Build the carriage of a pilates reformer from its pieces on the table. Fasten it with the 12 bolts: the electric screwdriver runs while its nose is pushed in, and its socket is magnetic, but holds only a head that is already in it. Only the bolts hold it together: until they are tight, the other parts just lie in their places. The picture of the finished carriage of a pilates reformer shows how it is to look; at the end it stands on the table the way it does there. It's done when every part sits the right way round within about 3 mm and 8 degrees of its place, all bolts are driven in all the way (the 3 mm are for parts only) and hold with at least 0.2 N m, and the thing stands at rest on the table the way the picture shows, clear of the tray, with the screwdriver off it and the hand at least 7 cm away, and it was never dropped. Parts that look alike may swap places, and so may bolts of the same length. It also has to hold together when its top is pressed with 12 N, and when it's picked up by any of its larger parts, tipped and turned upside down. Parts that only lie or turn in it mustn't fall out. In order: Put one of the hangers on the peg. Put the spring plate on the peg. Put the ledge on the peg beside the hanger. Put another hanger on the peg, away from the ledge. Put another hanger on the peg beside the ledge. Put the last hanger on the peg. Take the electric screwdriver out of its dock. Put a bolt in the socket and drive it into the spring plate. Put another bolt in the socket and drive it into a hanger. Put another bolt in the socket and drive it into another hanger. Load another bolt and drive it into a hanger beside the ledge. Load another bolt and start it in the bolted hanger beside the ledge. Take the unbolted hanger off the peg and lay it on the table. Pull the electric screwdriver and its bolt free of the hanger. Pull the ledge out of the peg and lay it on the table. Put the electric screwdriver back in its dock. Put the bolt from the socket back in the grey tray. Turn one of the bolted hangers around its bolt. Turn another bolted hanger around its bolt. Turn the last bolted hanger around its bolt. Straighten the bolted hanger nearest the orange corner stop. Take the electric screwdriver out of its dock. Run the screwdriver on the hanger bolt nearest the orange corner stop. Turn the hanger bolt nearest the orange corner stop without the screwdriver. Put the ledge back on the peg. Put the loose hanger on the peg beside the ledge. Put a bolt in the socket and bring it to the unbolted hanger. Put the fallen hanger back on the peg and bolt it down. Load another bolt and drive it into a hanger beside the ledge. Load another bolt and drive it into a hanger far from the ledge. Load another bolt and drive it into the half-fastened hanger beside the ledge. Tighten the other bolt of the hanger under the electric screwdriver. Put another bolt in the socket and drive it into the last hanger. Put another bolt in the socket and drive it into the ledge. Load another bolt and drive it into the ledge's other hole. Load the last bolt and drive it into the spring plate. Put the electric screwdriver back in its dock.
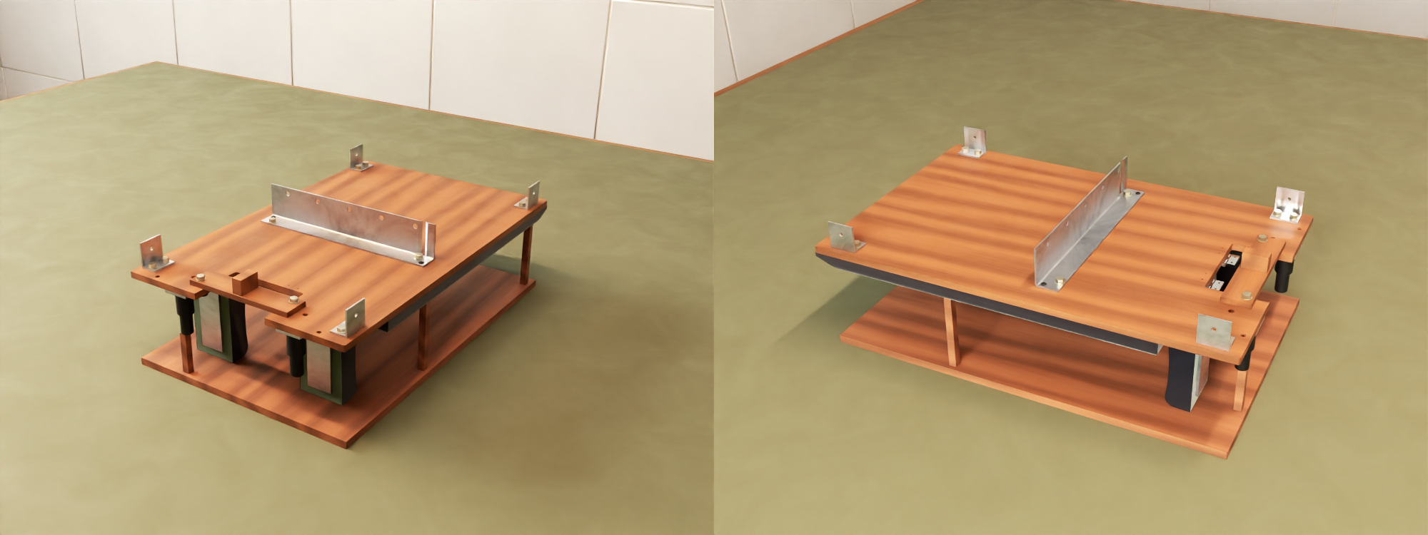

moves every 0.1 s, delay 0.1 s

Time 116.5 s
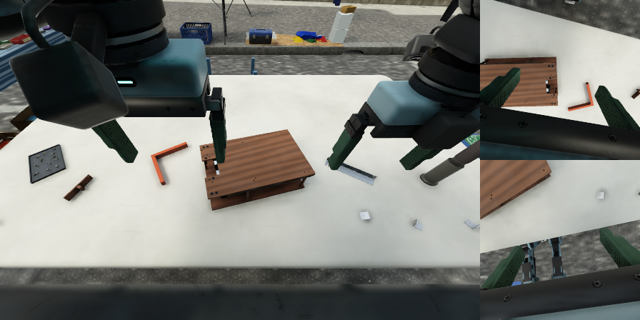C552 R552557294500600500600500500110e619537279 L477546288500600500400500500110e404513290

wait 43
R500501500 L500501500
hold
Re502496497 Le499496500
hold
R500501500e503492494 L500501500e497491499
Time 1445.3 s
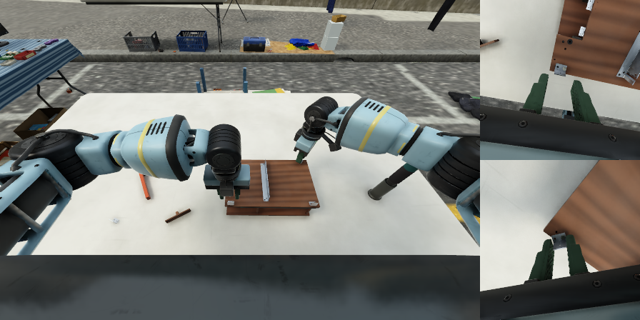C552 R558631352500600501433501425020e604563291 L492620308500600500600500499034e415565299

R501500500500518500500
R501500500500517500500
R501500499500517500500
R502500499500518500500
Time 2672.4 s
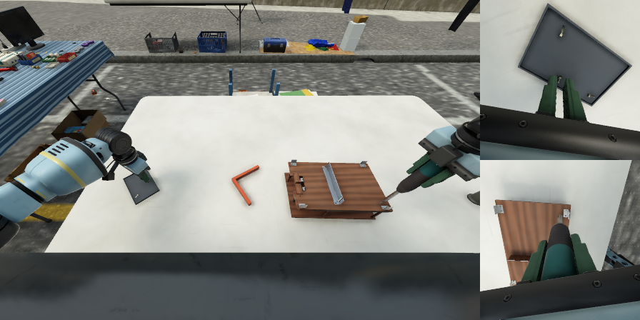C552 R616594309501600500526500404033e644542237 L405645341501600500415501552011e378577270

R500492500
R500488500
R501485498
R505487496499500500500
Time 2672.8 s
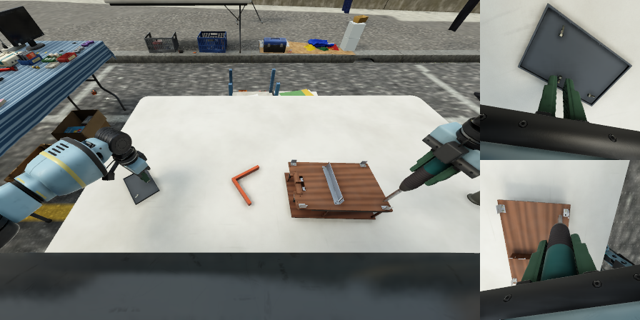C552 R617589308501600500526500404033e644542237 L405645341501600500415501552011e378577270

R507491494
R506495496
R503497498
R502498498
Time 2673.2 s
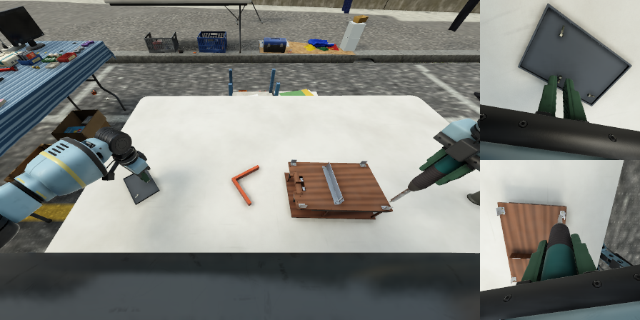C552 R619588307501600500526499404033e645541235 L405645341501600500415501552011e378577270

R502498499
R501498499
hold
hold
hold
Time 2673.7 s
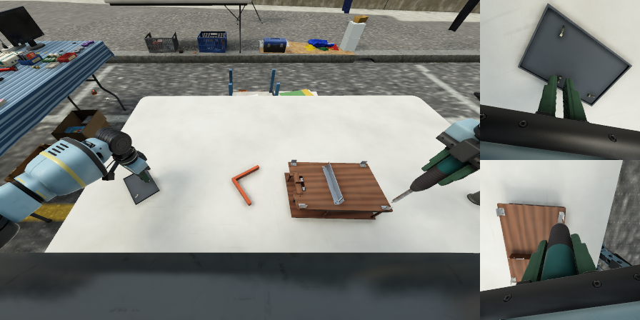C552 R619587307501600500526499404033e645541235 L405645341501600500415501552011e378577270

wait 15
R500499500
hold
hold
hold
hold
hold
hold
hold
hold
R499499500
R497500499
R495501499
R494501499
R494501499
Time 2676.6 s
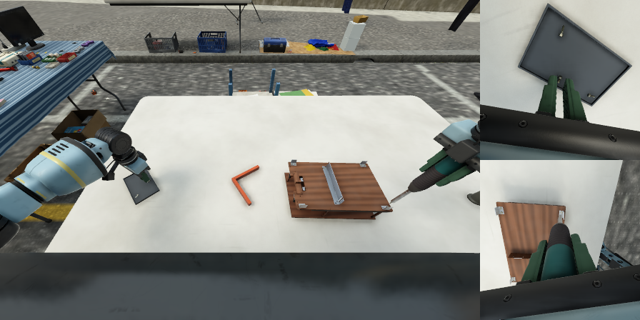C552 R617588306501600500526499404033e645541235 L405645341501600500415501552011e378577270

R495501499
R497502500
R498504500
R499505499
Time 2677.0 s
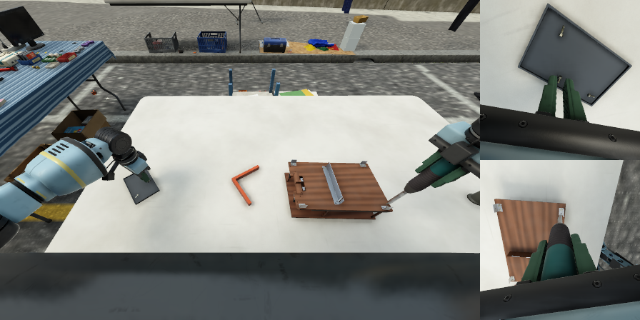C552 R616590306501600500526499404033e645541235 L405645341501600500415501552011e378577270

R500505499
R501504499
R501503499
R500503499
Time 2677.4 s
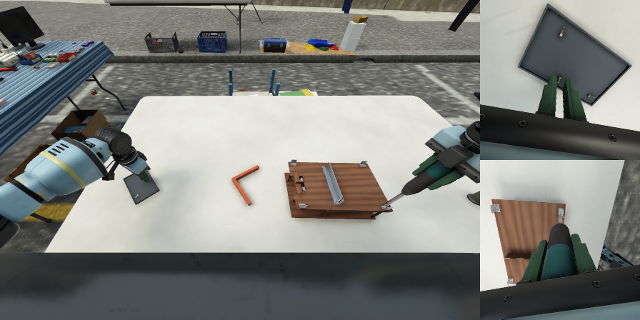C552 R616592306501600500526499404033e645542235 L405645341501600500415501552011e378577270

R500503499
R500502499
R500501499
R499501500
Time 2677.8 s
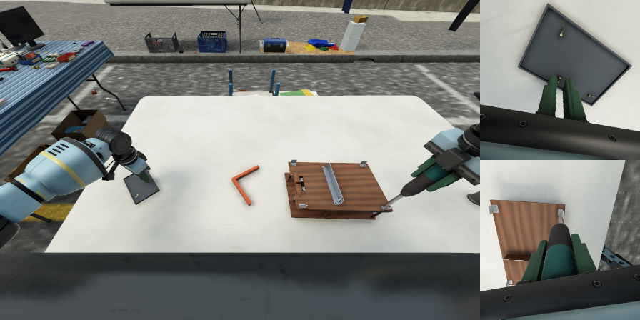C552 R616593305501600500526499404033e645542234 L405645341501600500415501552011e378577270

R499501500
R500501500
R500501500
R500501500
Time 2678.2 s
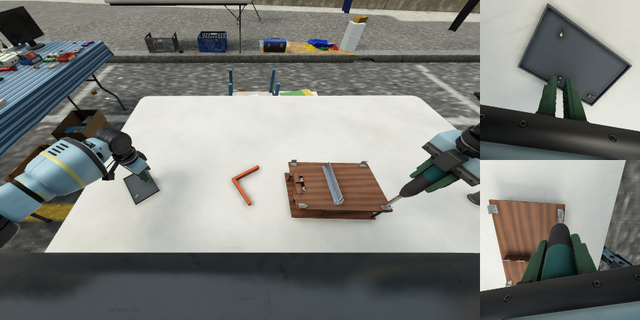C552 R616594305501600500526499404033e645542234 L405645341501600500415501552011e378577270

R500501500
R500501500
R500501500
R500501500
